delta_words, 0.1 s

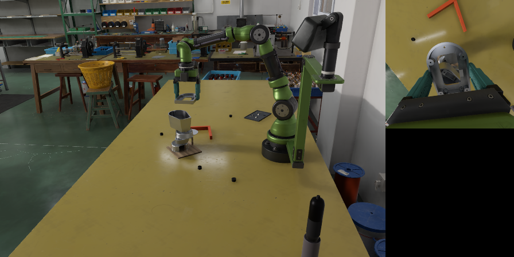R -39 409 1326, -1 100 -4, 97 0 -24, 85. Camera 648, -1 39 92, 100 4 0

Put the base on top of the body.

R left 9 down 1 near 31 ccw 15 close 10
